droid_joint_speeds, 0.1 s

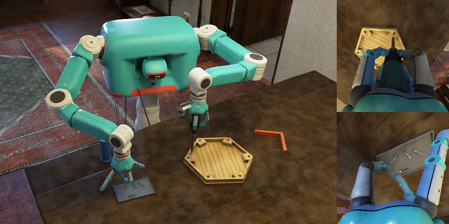R joints 63 43 -62 81 -106 86 -158, 525 -229 56, 0 0 -100, 91 42 0, 12, tips 0 -13 111, 95 0 110, 0 13 111, -97 0 108. L joints 84 36 -65 97 -90 96 -37, 445 84 207, -1 0 -100, -41 -91 0, 26, tips 0 20 121, 20 0 122, 0 -20 122, -20 0 122. Torso joints 419. Base. Camera 1527 -386 1104, -77 25 -58, 28 96 4

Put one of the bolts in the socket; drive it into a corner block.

[0.00, 0.00, 0.00, 0.00, 0.00, 0.00, 0.00, 0.90, 0.000, 0.000, 0.000, 0.000, 0.000, 0.000, 0.000, 0.000, 0.000, 0.000, 0.000, 0.000, -0.02, -0.01, -0.02, -0.02, -0.03, -0.03, -0.02, 0.91, 0.000, 0.000, 0.000, 0.000, 0.000, -0.010, 0.000, 0.000, 0.000, 0.000, 0.000, -0.010, 0.000, 0.000, 0.000, 0.00]
